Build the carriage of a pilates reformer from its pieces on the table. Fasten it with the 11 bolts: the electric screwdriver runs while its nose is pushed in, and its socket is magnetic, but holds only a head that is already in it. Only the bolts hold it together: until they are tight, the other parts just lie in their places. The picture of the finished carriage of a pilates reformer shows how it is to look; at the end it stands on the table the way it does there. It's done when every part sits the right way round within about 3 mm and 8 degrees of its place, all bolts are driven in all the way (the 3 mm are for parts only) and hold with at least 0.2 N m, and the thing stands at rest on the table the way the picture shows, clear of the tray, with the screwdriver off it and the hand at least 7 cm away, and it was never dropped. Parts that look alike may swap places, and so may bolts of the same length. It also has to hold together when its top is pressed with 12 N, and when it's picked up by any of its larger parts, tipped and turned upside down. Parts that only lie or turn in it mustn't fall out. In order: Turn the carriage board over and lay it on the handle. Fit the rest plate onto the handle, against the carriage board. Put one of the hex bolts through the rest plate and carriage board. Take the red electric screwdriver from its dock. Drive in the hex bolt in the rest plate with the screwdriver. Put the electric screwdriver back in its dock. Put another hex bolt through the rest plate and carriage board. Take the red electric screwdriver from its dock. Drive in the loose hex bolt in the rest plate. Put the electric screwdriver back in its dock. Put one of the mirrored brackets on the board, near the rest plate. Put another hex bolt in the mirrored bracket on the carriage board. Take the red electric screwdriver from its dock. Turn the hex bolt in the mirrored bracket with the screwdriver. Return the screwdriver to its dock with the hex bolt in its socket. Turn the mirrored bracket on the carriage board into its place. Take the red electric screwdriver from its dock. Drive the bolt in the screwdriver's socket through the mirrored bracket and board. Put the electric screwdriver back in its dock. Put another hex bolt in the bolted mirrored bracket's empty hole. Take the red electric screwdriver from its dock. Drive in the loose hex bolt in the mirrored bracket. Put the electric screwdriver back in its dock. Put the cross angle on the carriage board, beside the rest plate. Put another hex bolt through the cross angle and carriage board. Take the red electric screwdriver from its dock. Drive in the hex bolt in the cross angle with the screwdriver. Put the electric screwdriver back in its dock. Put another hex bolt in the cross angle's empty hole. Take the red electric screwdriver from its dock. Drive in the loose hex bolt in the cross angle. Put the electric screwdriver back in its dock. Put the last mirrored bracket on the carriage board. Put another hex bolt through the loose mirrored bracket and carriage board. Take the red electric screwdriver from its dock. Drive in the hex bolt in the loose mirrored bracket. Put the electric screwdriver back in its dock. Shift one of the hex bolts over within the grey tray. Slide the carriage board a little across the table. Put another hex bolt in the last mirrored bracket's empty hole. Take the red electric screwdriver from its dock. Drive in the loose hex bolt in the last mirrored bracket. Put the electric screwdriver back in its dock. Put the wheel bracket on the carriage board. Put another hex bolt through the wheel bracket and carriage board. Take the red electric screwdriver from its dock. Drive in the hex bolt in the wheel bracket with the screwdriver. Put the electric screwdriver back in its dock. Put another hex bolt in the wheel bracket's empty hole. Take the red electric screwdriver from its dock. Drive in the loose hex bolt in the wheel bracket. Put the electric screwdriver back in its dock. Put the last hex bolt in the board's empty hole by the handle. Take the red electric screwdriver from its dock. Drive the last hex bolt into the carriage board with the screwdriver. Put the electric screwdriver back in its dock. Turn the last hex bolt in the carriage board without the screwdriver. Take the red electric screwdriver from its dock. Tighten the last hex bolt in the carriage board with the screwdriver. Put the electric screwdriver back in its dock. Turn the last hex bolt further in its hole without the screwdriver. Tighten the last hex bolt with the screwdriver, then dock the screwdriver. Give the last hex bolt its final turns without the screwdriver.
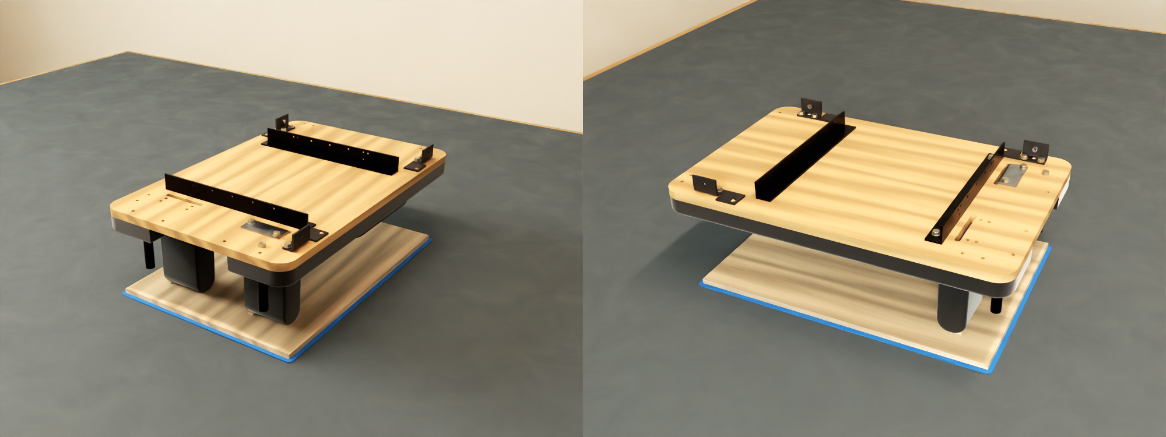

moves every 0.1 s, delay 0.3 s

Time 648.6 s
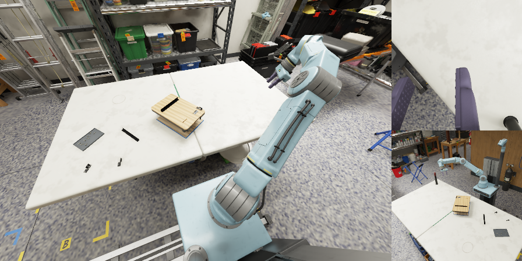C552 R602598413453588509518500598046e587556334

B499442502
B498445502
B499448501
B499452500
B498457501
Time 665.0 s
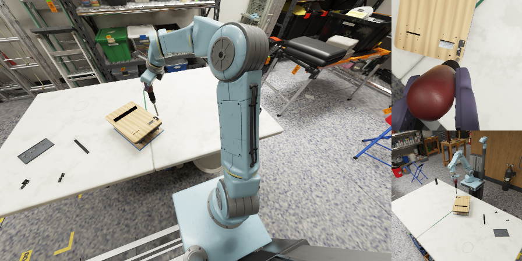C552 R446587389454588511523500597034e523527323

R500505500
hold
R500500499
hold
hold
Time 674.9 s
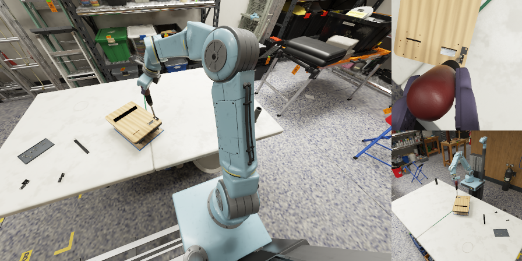C552 R442592389454588511523500597034e520529326

hold
R500500499
hold
hold
hold
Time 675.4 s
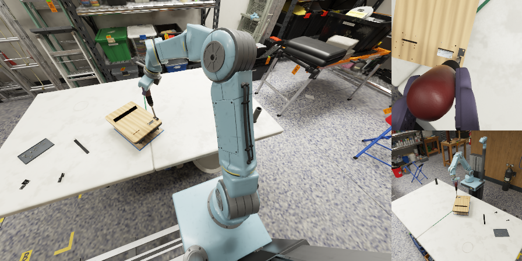C552 R442594391454588511523500597034e520530327

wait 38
R500499500
R498499500
R497499500
hold
hold
hold
hold
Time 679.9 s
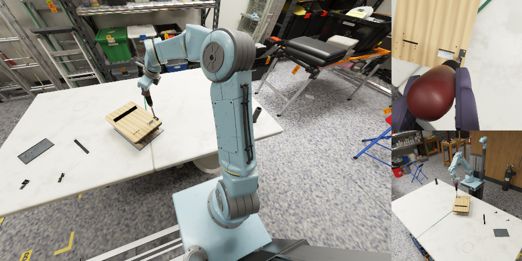C552 R441594390454588511523500597034e519530327

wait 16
R501499499
R502499499
hold
hold
hold
hold
hold
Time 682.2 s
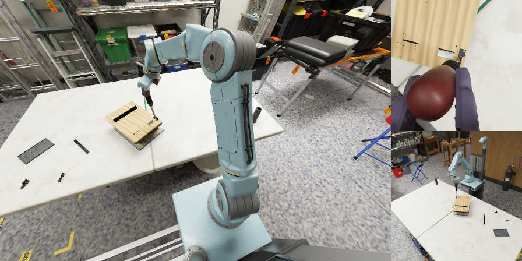C552 R442594390454588511523500597034e520530327

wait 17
R501500500
R501502500e502503501
R500503500
hold
hold
hold
hold
hold
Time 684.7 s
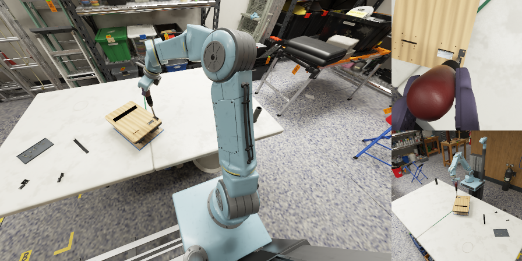C552 R442594390454588511523500597034e520530327

hold
hold
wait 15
R500498500
hold
hold
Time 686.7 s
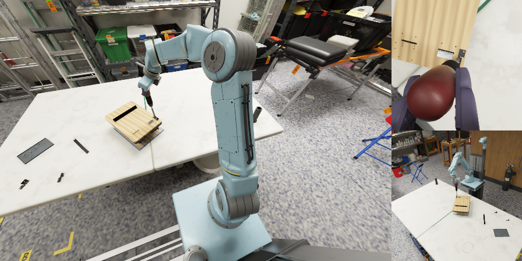C552 R442594390454588511523500597034e520530327

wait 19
R500500500
R500502500
R500502500
R500503500
R500504500
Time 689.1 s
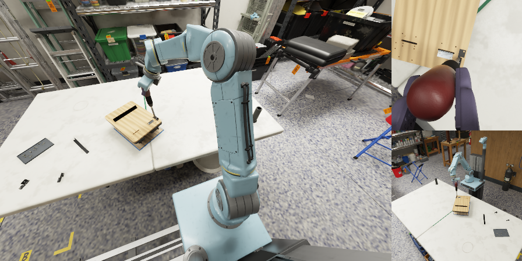C552 R442594391454588511523500597034e520530327

R500505500
hold
R499505501
R499506501
hold
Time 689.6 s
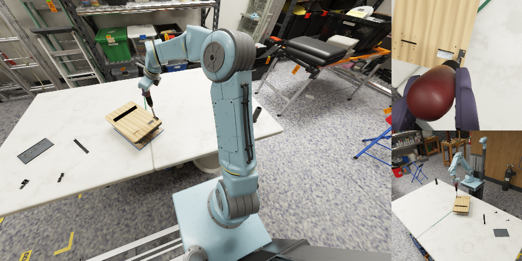C552 R442595391454588511523500597034e520531328

hold
R499503500500500499500
R500504500
hold
hold
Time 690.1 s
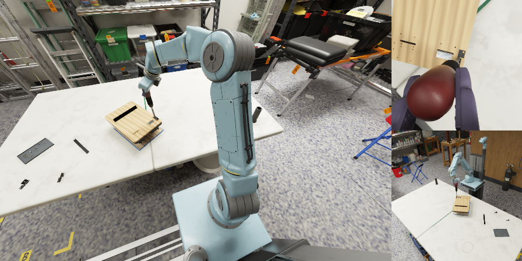C552 R441596391454588511523500597034e520531328

hold
hold
hold
R500504499
hold
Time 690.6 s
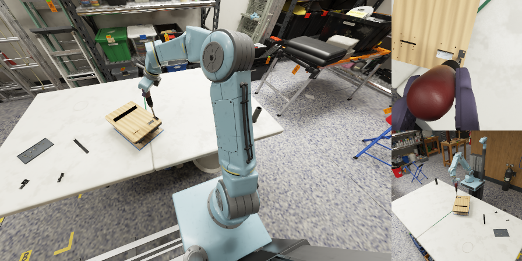C552 R441596391454588511523500597034e520531328

hold
hold
hold
hold
hold
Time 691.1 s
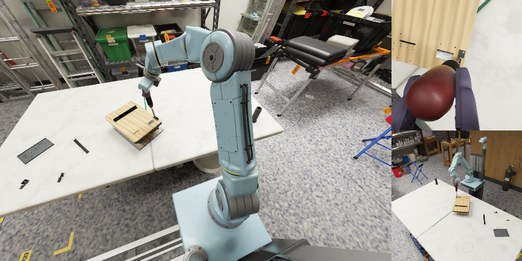C552 R441596391454588512523499597034e519531328

hold
hold
hold
R500503499
hold
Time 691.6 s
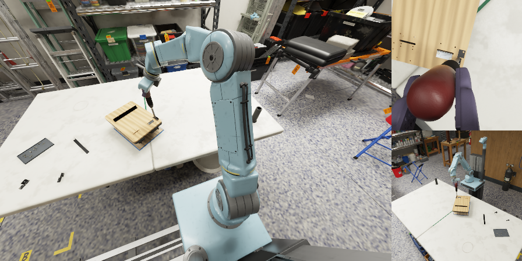C552 R441596391454588511523500597034e519531328

R500504499
R501504500
R501504500
hold
hold
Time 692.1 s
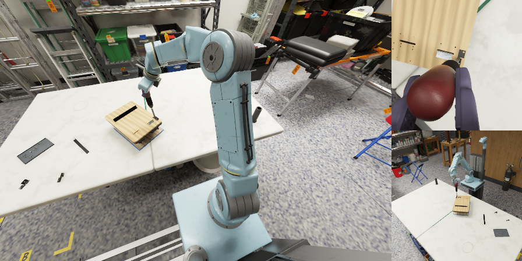C552 R441596390454588512523499597034e519531328

hold
hold
hold
R500504500
R500504500
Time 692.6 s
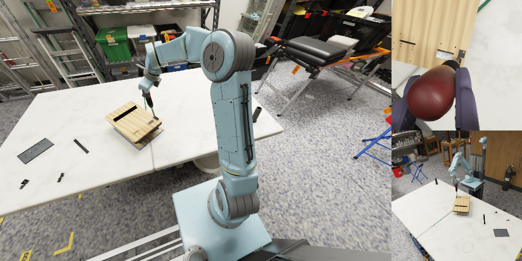C552 R441596391453588512523499597034e520531328

hold
R501504500
hold
R500505500
hold
